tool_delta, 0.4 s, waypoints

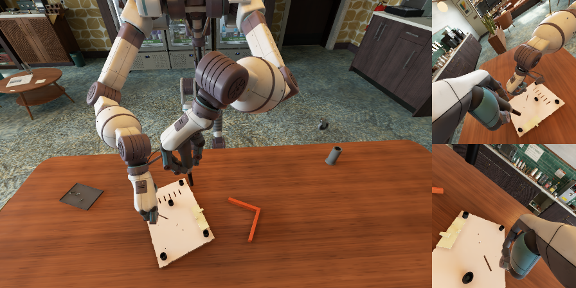R -227 649 336, -1 100 -1, 18 -1 -98, 0, tips 24 51 132, 28 68 135, 9 56 79. L -84 403 356, 10 100 0, 92 -9 37, 19, tips 22 -38 152, 33 -80 154, 9 -75 155. Base. Camera 1487, -1 68 73, 100 2 0

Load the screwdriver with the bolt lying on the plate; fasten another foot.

R430460504500502465500t500504499i501495497m500500501 L514455494501499507485t504470489i497524491m500509497 B500500500
